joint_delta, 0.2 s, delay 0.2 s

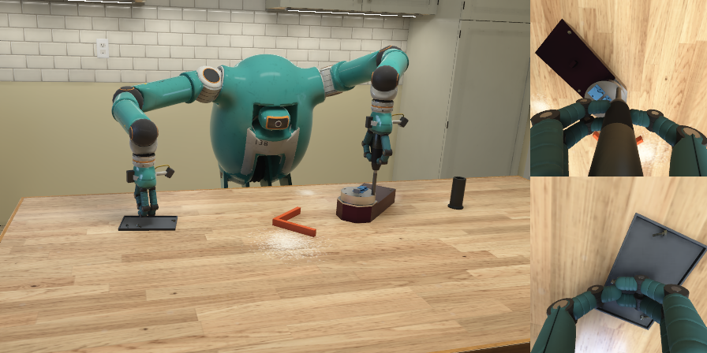R joints 72 78 -49 74 86 -87 -4, 535 -479 16, -6 -2 -100, 96 29 -7, 0, tips 0 -5 129, 12 5 130, -12 4 130. L joints 130 47 -106 61 -61 82 35, 636 157 170, -1 0 -100, 100 -1 -1, 19, tips 0 20 128, 12 -17 129, -12 -15 129. Torso joints 392. Base. Camera 1915 -524 527, -92 26 -28, 26 97 4

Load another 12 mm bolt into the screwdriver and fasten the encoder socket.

R514508524528535473566500t500501499i500498499m500499499 L516503506496504523498485t500486493i500512496m500508498
